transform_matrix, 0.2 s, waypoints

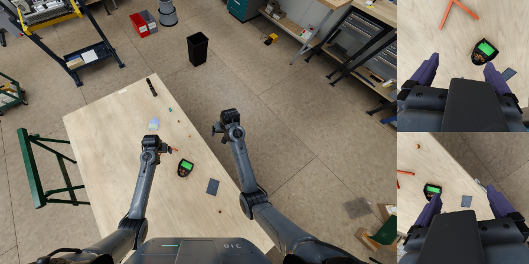R 489 -137 374, 0 0 -100, 0 -100 0, 94. L 403 227 280, 0 0 -100, 0 -100 0, 94. Base. Head 0 69. Camera 216 0 1104, 36 0 -93, 0 -100 0
right matrix: 1.000 -0.001 -0.001 0.489 -0.001 -1.000 0.002 -0.137 -0.001 -0.002 -1.000 0.374; gripper: 0.094
left matrix: 1.000 0.000 -0.002 0.403 0.000 -1.000 0.000 0.227 -0.002 0.000 -1.000 0.280; gripper: 0.094
base: 0.000 0.000 0.000
head: 0.001 1.200

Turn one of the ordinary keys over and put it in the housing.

right matrix: 1.000 -0.001 -0.002 0.489 -0.001 -1.000 0.000 -0.137 -0.002 0.000 -1.000 0.374
left matrix: 1.000 0.000 0.000 0.404 0.000 -1.000 -0.001 0.228 0.000 0.001 -1.000 0.280
base: 0.023 0.048 -0.127
